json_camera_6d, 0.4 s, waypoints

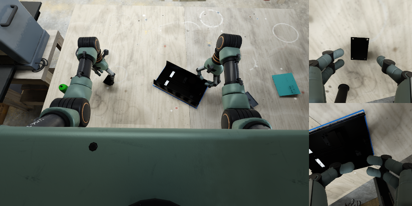R 259 -110 783, -13 51 85, 70 65 -29, 21, tips 0 -19 130, 12 19 131, -12 18 131. L -274 -157 853, 0 36 93, 90 41 -16, 63, tips 0 41 145, 12 -40 146, -12 -40 146. Base. Camera 830, 0 -36 -93
{"right": {"position": [0.259, -0.110, 0.783], "rotation": [0.700, -0.560, 0.443, 0.703, 0.650, -0.289], "gripper": 0.021, "thumb": [0.000, -0.019, 0.130], "index": [0.012, 0.019, 0.131], "middle": [-0.012, 0.018, 0.131]}, "left": {"position": [-0.274, -0.157, 0.853], "rotation": [0.438, -0.838, 0.325, 0.899, 0.407, -0.162], "gripper": 0.063, "thumb": [0.000, 0.041, 0.145], "index": [0.012, -0.040, 0.146], "middle": [-0.012, -0.040, 0.146]}, "base": [0.000, 0.000, 0.000]}

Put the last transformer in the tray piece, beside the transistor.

{"right": {"position": [0.258, -0.110, 0.783], "rotation": [0.700, -0.560, 0.443, 0.703, 0.649, -0.290], "gripper": 0.021, "thumb": [0.000, -0.019, 0.130], "index": [0.012, 0.019, 0.131], "middle": [-0.012, 0.018, 0.130]}, "left": {"position": [-0.279, -0.138, 0.909], "rotation": [0.446, -0.835, 0.322, 0.895, 0.418, -0.155], "gripper": 0.064, "thumb": [0.000, 0.040, 0.145], "index": [0.012, -0.039, 0.146], "middle": [-0.012, -0.039, 0.146]}, "base": [0.000, 0.000, 0.000]}
